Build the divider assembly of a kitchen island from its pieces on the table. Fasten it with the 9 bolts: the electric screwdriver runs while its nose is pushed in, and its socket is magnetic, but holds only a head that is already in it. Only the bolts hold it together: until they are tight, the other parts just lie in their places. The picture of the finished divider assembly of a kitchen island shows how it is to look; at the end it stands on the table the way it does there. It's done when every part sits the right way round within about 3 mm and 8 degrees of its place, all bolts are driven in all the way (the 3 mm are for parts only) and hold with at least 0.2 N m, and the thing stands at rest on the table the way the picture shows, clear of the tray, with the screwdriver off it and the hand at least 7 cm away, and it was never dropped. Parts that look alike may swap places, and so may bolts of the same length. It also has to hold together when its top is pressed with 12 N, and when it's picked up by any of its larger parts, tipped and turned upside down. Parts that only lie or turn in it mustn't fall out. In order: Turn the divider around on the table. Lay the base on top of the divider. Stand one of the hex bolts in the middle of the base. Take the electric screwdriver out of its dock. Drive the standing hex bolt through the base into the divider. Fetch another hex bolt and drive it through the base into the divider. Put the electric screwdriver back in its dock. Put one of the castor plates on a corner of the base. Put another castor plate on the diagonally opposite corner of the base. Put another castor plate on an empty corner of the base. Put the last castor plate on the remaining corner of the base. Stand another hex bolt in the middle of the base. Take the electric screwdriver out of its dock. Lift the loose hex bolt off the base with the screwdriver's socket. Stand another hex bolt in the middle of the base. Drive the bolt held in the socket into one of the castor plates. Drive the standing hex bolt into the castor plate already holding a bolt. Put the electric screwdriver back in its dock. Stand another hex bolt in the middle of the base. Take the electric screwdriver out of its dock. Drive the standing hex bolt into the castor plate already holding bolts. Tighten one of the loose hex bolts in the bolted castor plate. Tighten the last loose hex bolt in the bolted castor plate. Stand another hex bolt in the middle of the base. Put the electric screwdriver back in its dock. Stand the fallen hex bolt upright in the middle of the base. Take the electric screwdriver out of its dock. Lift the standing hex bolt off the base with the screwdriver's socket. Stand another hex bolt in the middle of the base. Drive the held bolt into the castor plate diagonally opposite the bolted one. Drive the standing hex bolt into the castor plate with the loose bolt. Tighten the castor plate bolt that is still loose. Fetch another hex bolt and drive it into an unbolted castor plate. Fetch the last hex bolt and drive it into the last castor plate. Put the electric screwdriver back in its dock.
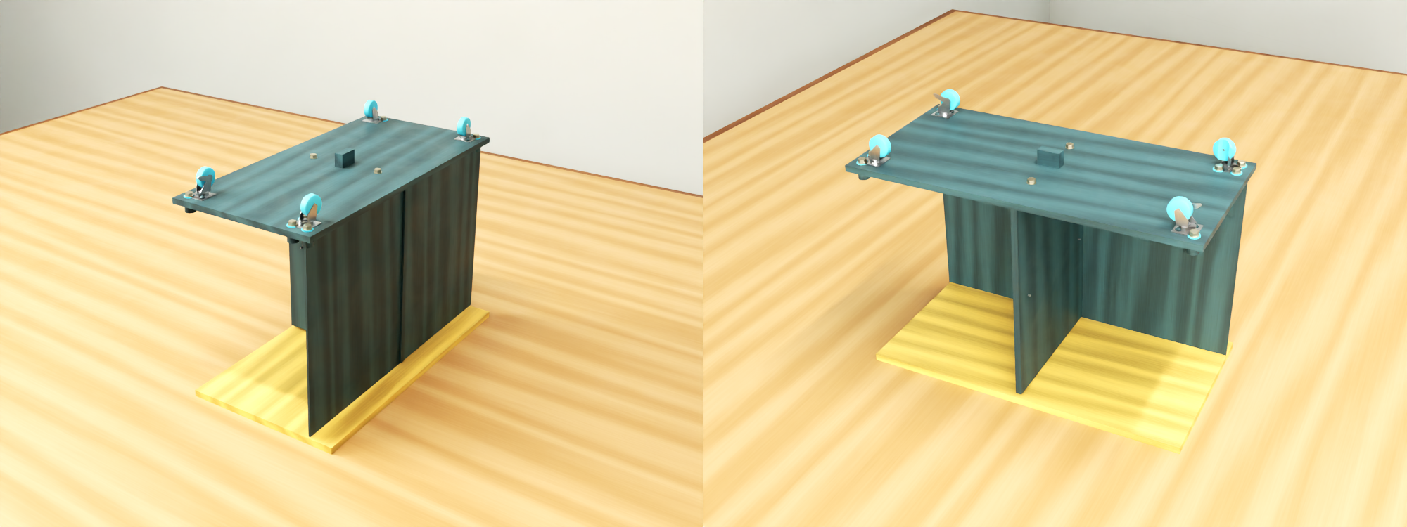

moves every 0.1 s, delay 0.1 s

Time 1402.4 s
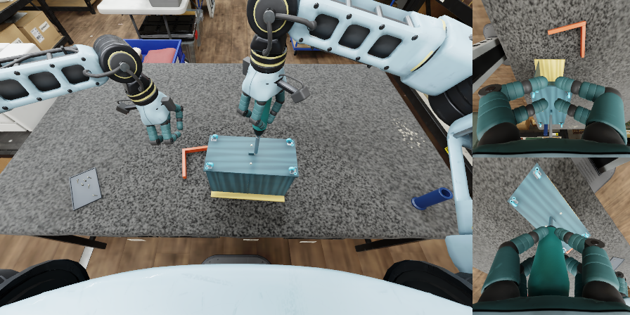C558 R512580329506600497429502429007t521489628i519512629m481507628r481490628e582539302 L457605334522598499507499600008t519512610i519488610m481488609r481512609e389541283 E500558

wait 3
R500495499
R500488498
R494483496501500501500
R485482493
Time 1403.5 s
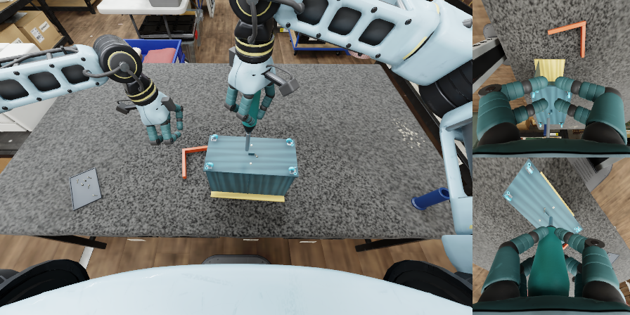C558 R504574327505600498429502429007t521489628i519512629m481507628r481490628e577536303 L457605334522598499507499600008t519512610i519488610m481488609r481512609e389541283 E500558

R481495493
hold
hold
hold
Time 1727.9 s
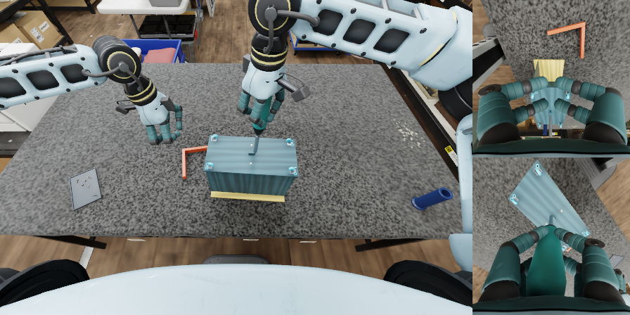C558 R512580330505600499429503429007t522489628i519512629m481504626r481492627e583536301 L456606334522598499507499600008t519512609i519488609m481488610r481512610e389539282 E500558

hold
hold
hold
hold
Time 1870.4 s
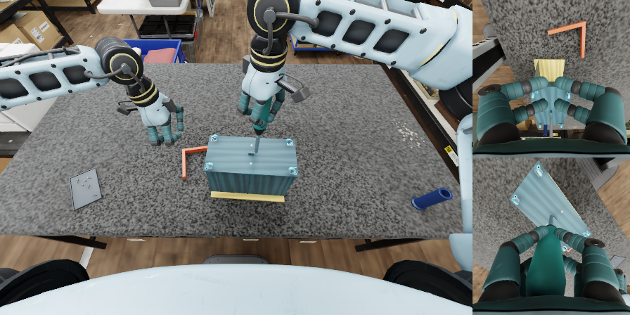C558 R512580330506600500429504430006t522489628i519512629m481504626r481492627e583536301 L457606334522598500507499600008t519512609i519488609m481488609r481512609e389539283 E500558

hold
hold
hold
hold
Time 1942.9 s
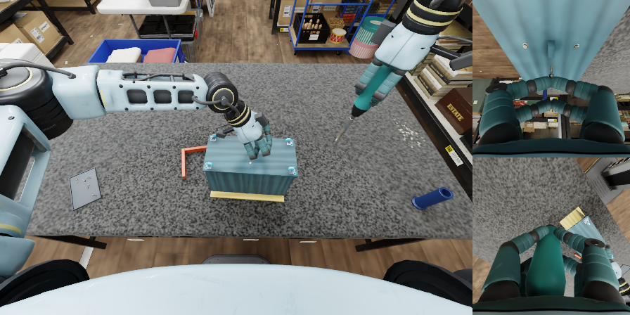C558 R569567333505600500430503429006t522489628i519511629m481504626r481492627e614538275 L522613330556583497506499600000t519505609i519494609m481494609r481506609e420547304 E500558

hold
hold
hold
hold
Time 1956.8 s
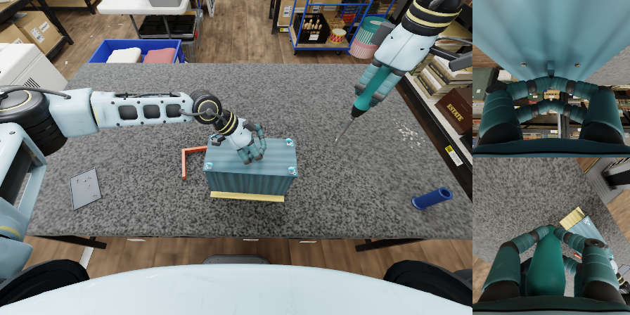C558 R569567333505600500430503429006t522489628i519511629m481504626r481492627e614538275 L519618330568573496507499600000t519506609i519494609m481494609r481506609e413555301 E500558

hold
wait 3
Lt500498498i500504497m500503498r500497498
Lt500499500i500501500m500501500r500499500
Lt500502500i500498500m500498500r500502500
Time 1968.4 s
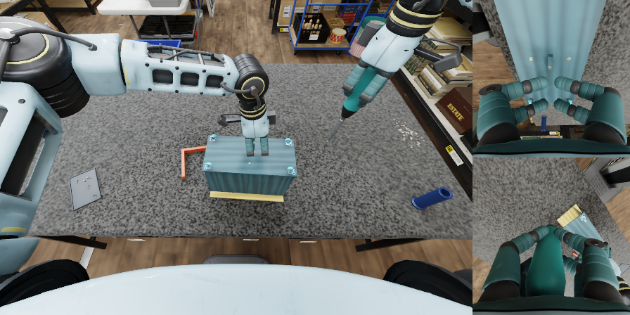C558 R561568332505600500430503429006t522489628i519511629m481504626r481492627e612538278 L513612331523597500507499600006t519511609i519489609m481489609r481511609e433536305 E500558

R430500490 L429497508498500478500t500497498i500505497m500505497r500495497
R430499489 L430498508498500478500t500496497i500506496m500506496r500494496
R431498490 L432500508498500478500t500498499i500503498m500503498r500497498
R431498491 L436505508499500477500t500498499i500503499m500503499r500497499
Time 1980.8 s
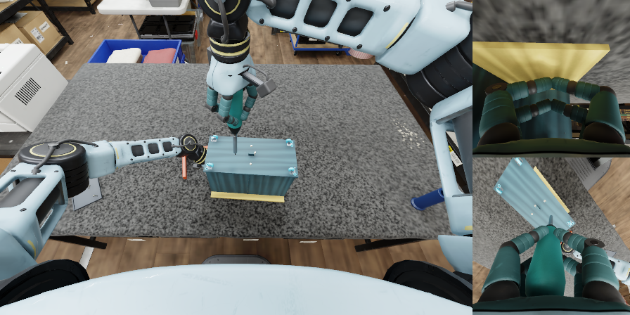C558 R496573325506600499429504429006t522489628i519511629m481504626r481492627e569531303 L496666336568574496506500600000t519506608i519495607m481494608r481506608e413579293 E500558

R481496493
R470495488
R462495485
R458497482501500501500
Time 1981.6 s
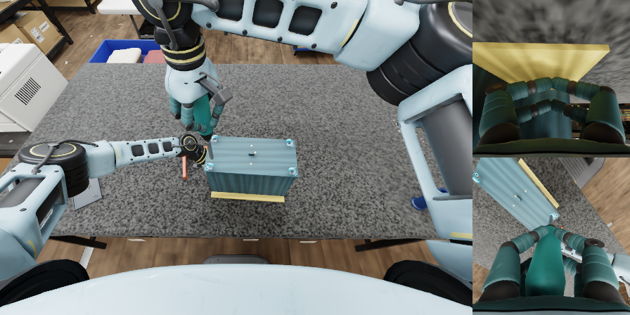C558 R479572319506600499429504429006t522489628i519511629m481504626r481492627e554529304 L496666336568574496506500600000t519506608i519495607m481494608r481506608e413579293 E500558

R493500495501500501500
hold
hold
hold
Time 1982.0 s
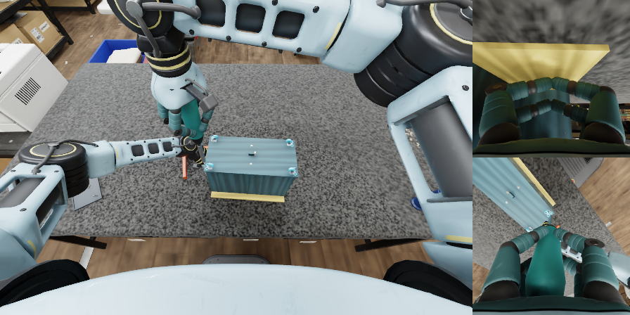C558 R475573317505600500429504429006t522489628i519511629m481504626r481492627e550529303 L496666336568574496506500600000t519506608i519495607m481494608r481506608e413579293 E500558

hold
hold
hold
hold
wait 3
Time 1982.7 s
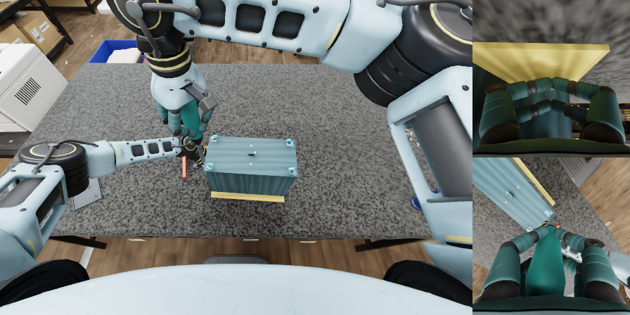C558 R475573317505600500429504429006t522489628i519511629m481504626r481492627e550529303 L496666336568574496506500600000t519506608i519495607m481494608r481506608e413579293 E500558

hold
hold
hold
hold
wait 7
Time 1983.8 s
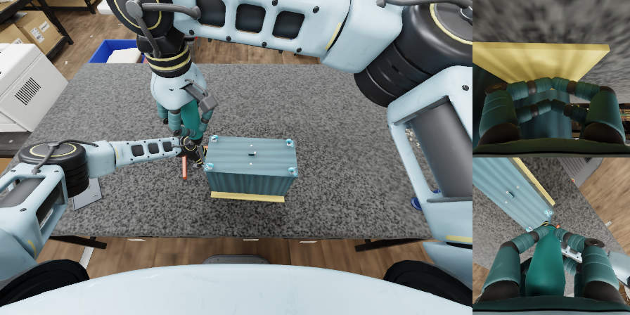C558 R475573317505600500429504429006t522489628i519511629m481504626r481492627e550529303 L496666336568574496506500600000t519506608i519495607m481494608r481506608e413579293 E500558

hold
hold
hold
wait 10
R502502498
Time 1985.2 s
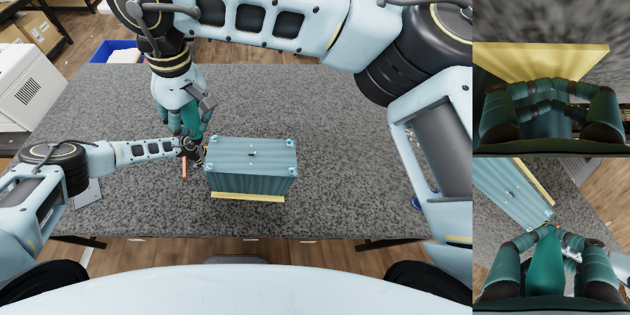C558 R475573317505600500429504429006t522489628i519511629m481504626r481492627e550529303 L496666336568574496506500600000t519506608i519495607m481494608r481506608e413579293 E500558

R503507497
R503511497
R503513498
R503512499
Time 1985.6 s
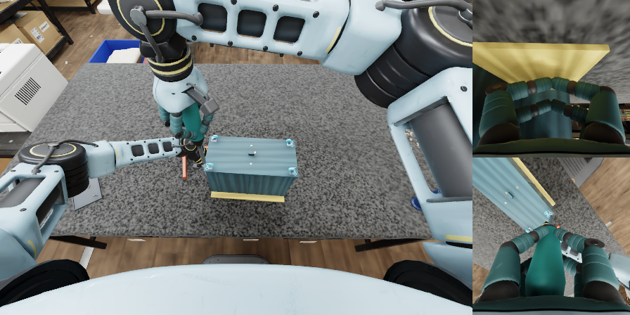C558 R475575317505600500429504429006t522489628i519511629m481504626r481492627e551530304 L496666336568574496506500600000t519506608i519495607m481494608r481506608e413579293 E500558

R502510500
R502506500
hold
hold
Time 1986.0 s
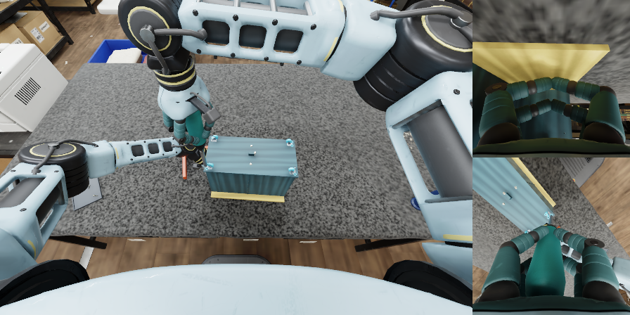C558 R475579317505600500429504429006t522489628i519511629m481504626r481492627e551532304 L496666336568574496506500600000t519506608i519495607m481494608r481506608e413579293 E500558

hold
hold
hold
hold
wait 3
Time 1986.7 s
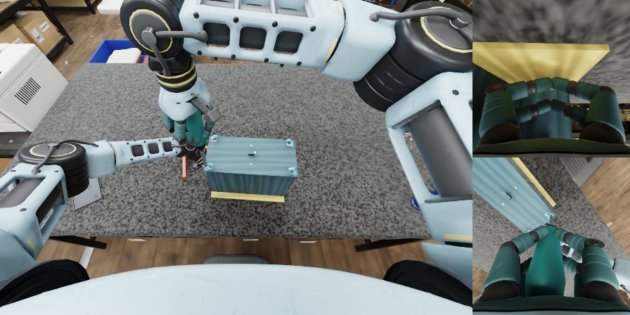C558 R475579317505600500429504429006t522489628i519511629m481504626r481492627e552532304 L496666336568574496506500600000t519506608i519495607m481494608r481506608e413579293 E500558

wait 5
R502499498
R502500497
R502501498
hold
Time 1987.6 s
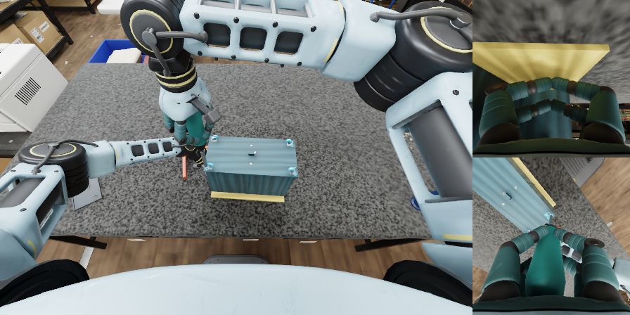C558 R476579317505600500429504429006t522489628i519511629m481504626r481492627e552532304 L496666336568574496506500600000t519506608i519495607m481494608r481506608e413579293 E500558

R501500499
hold
hold
hold
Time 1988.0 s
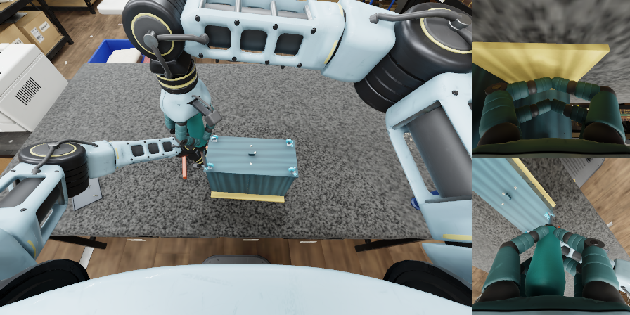C558 R476580317505600500429504429006t522489628i519511629m481504626r481492627e552533304 L496666336568574496506500600000t519506608i519495607m481494608r481506608e413579293 E500558

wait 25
R500499498
hold
hold
hold
hold
hold
hold
hold
hold
hold
hold
hold
R502498499
hold
R502497498
hold
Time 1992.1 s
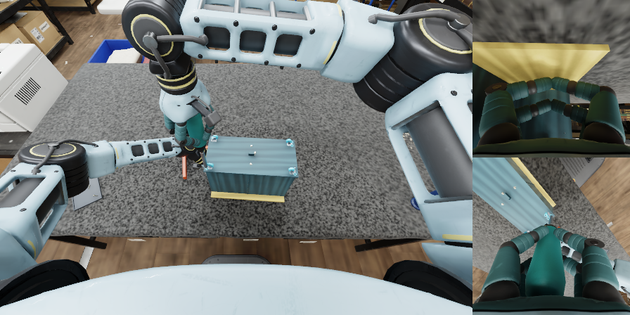C558 R476580317505600500429504429006t522489628i519511629m481504626r481492627e552533304 L496666336568574496506500600000t519506608i519495607m481494608r481506608e413579293 E500558

hold
hold
hold
hold
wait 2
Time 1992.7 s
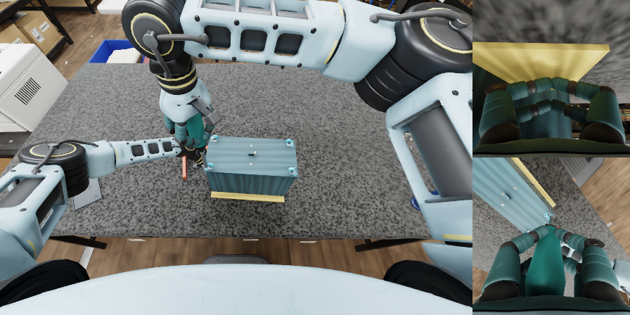C558 R476580317505600500429504429006t522489628i519511629m481504626r481492627e552532304 L496666336568574496506500600000t519506608i519495607m481494608r481506608e413579293 E500558

hold
hold
hold
R501499499
hold
hold
R501499499
R501499499
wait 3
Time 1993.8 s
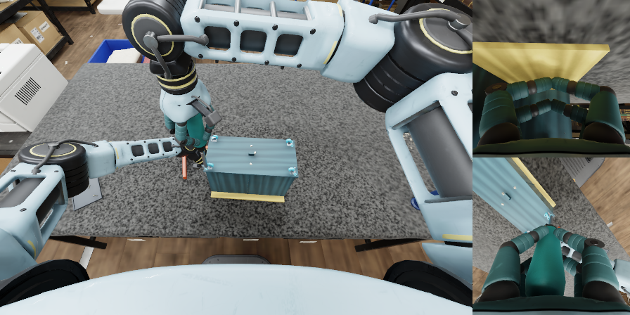C558 R476580317505600500429504429006t522489628i519511629m481504626r481492627e552533304 L496666336568574496506500600000t519506608i519495607m481494608r481506608e413579293 E500558

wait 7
R501499498
R501500498
hold
R502500498
hold
hold
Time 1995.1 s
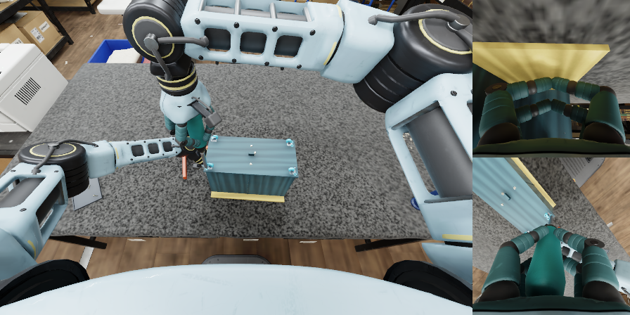C558 R476581317505600500429504429006t522489628i519511629m481504626r481492627e552533304 L496666336568574496506500600000t519506608i519495607m481494608r481506608e413579293 E500558

R501499499
hold
hold
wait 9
R501492498
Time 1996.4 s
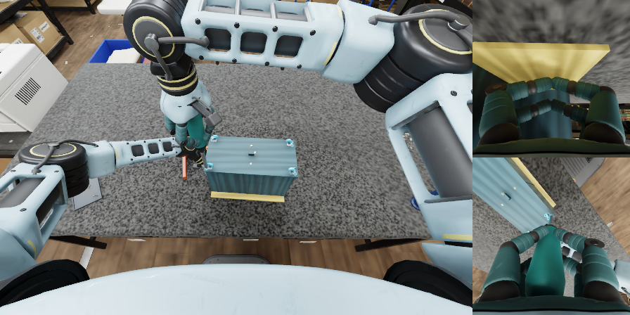C558 R476581317505600500429504429006t522489628i519511629m481504626r481492627e552533304 L496666336568574496506500600000t519506608i519495607m481494608r481506608e413579293 E500558

R501484498
R504476500
R509472502
R522478507
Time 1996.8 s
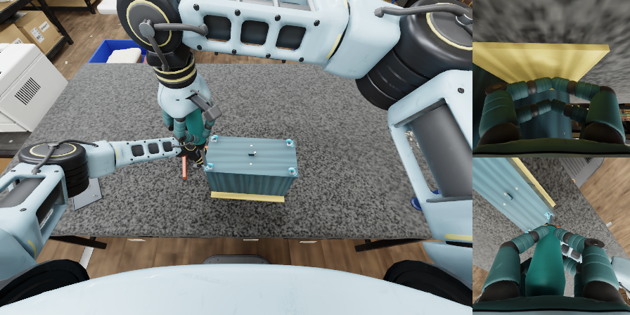C558 R476576317505600500429504429006t522489628i519511629m481504626r481492627e552531304 L496666336568574496506500600000t519506608i519495607m481494608r481506608e413579293 E500558

R535487512
R545496515
R548500516
R543501514 L500499499
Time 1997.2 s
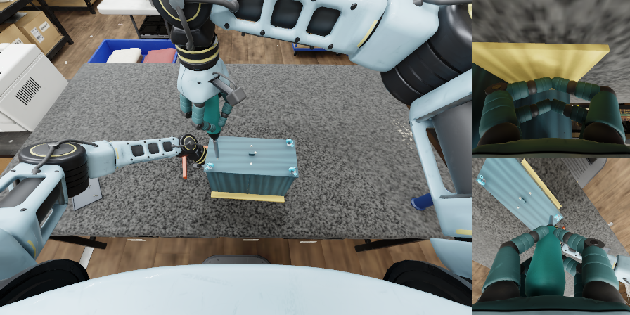C558 R486572321505600501429504429006t522489628i519511629m481504626r481492627e560530304 L496666336568574496506500600000t519506608i519495607m481494608r481506608e413579293 E500558

R534501511
R521500506 L499499499
hold
R504499500
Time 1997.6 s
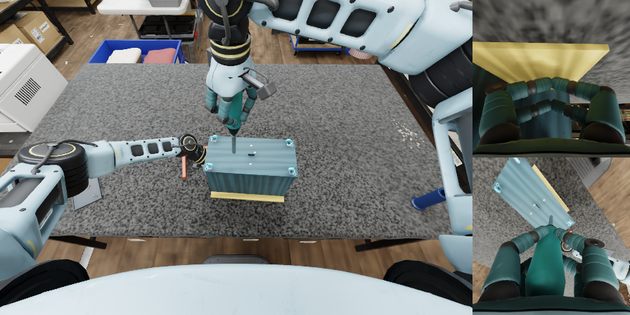C558 R496573325504600500429503429006t522489628i519511629m481504626r481492627e570531303 L495666336568574496506500600000t519506608i519495607m481494608r481506608e413579293 E500558

hold
hold
R501498499
hold
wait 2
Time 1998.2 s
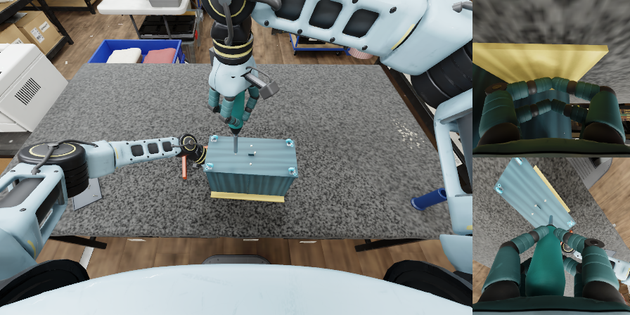C558 R497573325505600500429504429006t522489628i519511629m481504626r481492627e570531303 L495666336568574496506500600000t519506608i519495607m481494608r481506608e413579293 E500558

hold
hold
hold
hold
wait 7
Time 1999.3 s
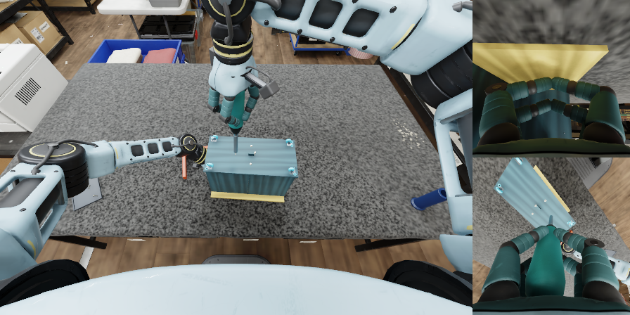C558 R497573325505600500429504429006t522489628i519511629m481504626r481492627e570531303 L495666336568574496506500600000t519506608i519495607m481494608r481506608e413579293 E500558

hold
hold
hold
hold
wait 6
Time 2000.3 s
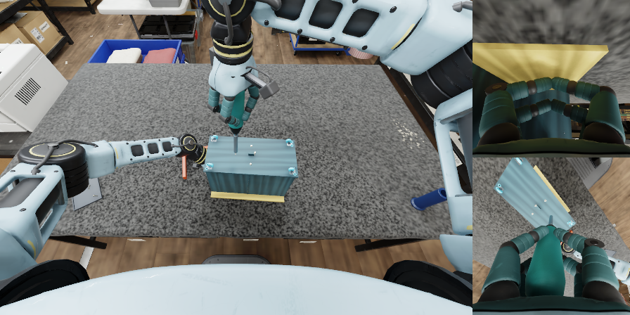C558 R497573325505600500429504429006t522489628i519511629m481504626r481492627e570531303 L495666336568574496506500600000t519506608i519495607m481494608r481506608e413579293 E500558

hold
hold
hold
hold
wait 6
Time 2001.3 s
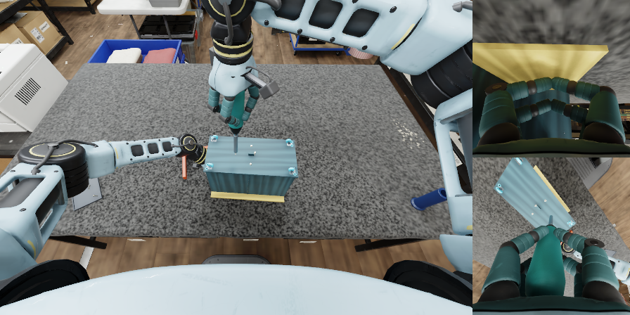C558 R497573325505600500429504429006t522489628i519511629m481504626r481492627e570531303 L495666336568574496506500600000t519506608i519495607m481494608r481506608e413579293 E500558

hold
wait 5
R500498498
R494498496
R485497493
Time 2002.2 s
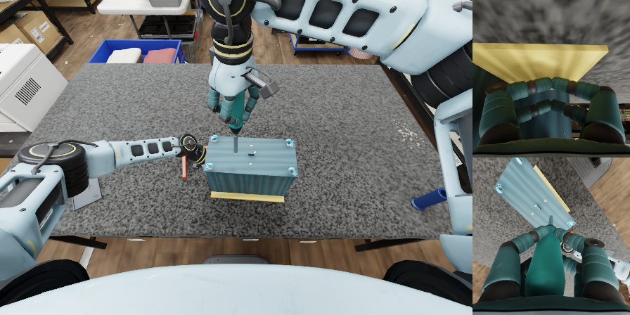C558 R497573325505600500429504429006t522489628i519511629m481504626r481492627e570531303 L495666336568574496506500600000t519506608i519495607m481494608r481506608e413579293 E500558

R473496489
R463495486
R457497484
R456500483
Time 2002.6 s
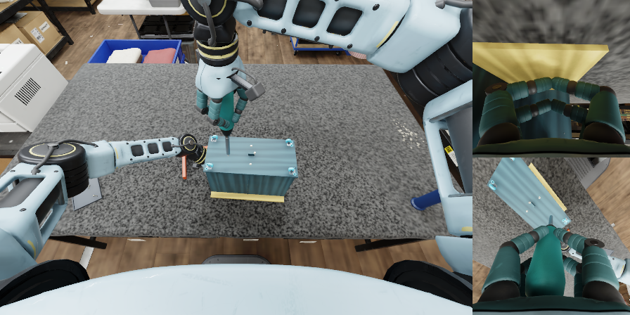C558 R490573323505600500429504429006t522489628i519511629m481504626r481492627e564530304 L495666336568574496506500600000t519506608i519495607m481494608r481506608e413579293 E500558

R463501485500500501500
R472502487
R483501491
hold
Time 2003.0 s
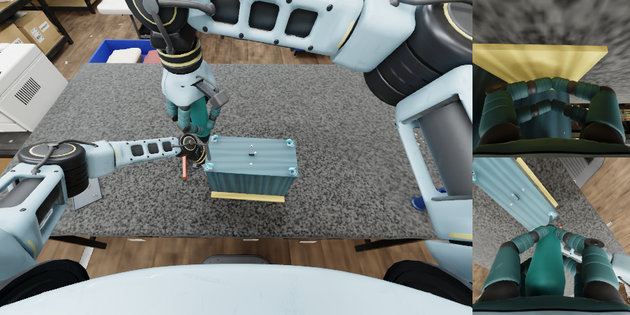C558 R478573318505600500429504429005t522489628i519511629m481504626r481492627e553530304 L496666336568573496506500600000t519506608i519495607m481494608r481506608e413579293 E500558

hold
R500498498
hold
hold
hold
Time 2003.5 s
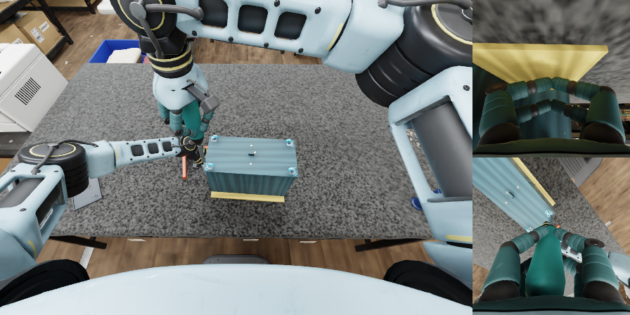C558 R475573317504600500429503429005t522489628i519511629m481504626r481492627e551530303 L496666336568574496506500600000t519506608i519495607m481494608r481506608e413579293 E500558

hold
hold
hold
hold
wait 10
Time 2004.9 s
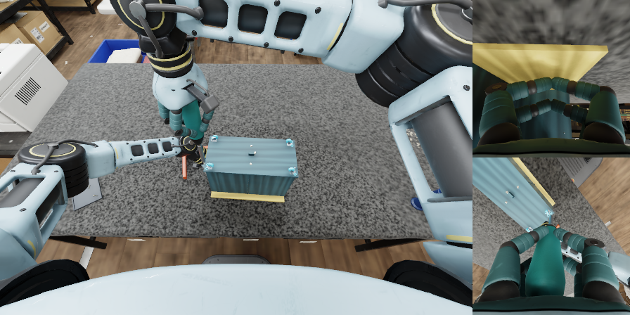C558 R475573317504600500429503429005t522489628i519511629m481504626r481492627e551530303 L496666336568574496506500600000t519506608i519495607m481494608r481506608e413579293 E500558

hold
hold
hold
hold
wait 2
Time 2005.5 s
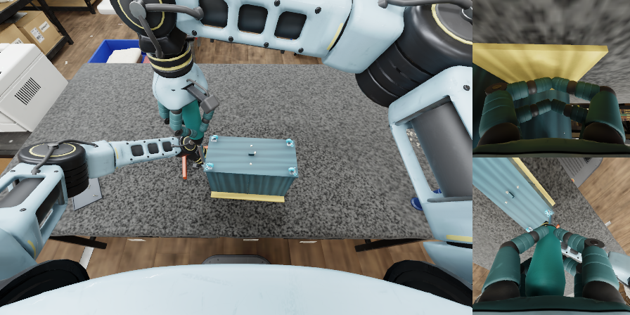C558 R475573317504600500429503429005t522489628i519511629m481504626r481492627e551530303 L496666336568574496506500600000t519506608i519495607m481494608r481506608e413579293 E500558

hold
hold
hold
hold
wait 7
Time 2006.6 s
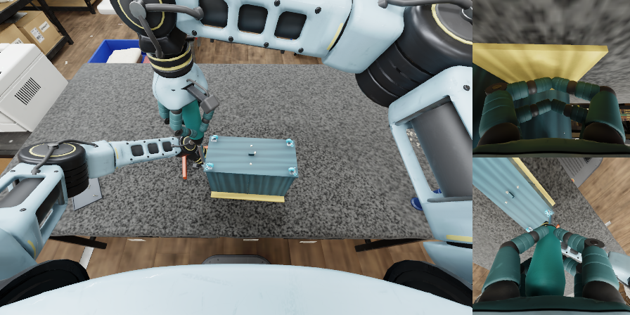C558 R475573317504600500429503429005t522489628i519511629m481504626r481492627e551530303 L496666336568574496506500600000t519506608i519495607m481494608r481506608e413579293 E500558

hold
hold
hold
hold
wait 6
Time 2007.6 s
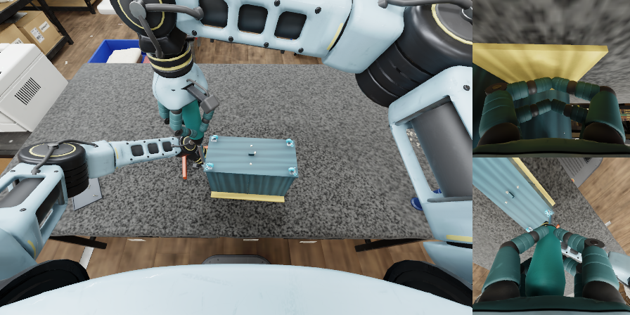C558 R475573317504600500429503429005t522489628i519511629m481504626r481492627e551530303 L496666336568574496506500600000t519506608i519495607m481494608r481506608e413579293 E500558

hold
hold
hold
hold
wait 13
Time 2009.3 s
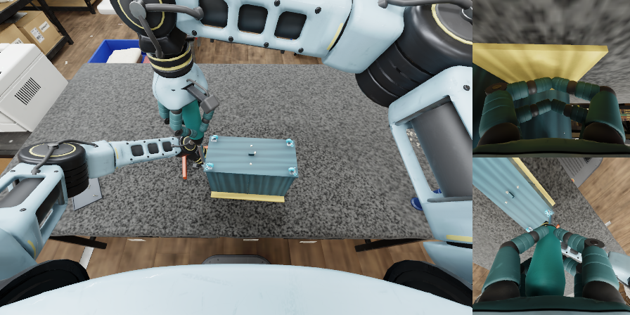C558 R475573317504600500429503429005t522489628i519511629m481504626r481492627e551530303 L496666336568574496506500600000t519506608i519495607m481494608r481506608e413579293 E500558

hold
hold
hold
hold
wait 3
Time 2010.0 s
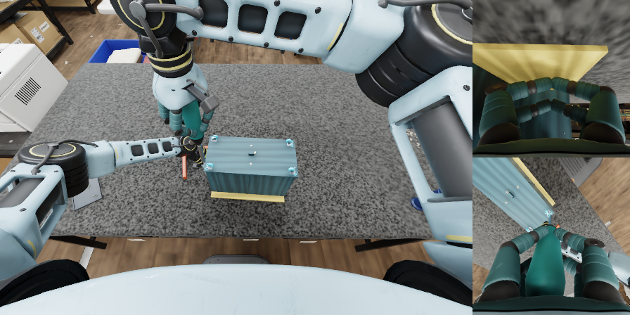C558 R475573317504600500429503429005t522489628i519511629m481504626r481492627e551530303 L496666336568574496506500600000t519506608i519495607m481494608r481506608e413579293 E500558

R502501498
R502505497500500499500
R502509497
R502512497
R502512498
